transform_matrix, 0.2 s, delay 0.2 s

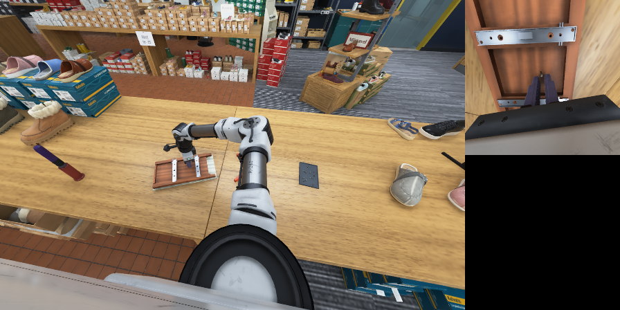R 708 325 28, -5 7 -100, 84 54 0, 11. Base. Head 9 50. Camera 246 12 705, 64 10 -77, 16 -99 0
matrix: -0.540 0.840 -0.048 0.708 0.837 0.542 0.068 0.325 0.083 -0.004 -0.997 0.028; gripper: 0.011
base: 0.000 0.000 0.000
head: 0.156 0.871

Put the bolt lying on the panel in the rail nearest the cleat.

matrix: -0.540 0.840 -0.050 0.708 0.837 0.543 0.068 0.325 0.085 -0.005 -0.996 0.027; gripper: 0.000
